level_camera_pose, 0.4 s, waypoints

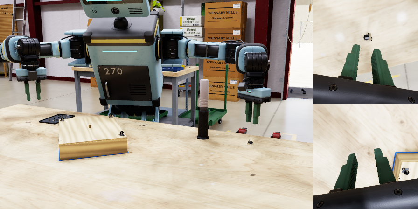R -518 261 1294, 0 100 0, 87 0 50, 29. L 346 313 1107, 0 100 0, -54 0 84, 21. Base. Camera 1168, 0 22 97, 100 1 0
R371565573500600500587500550029 L586578527500600500446500584021 B500500500

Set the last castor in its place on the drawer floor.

L587581527500600500416500554021
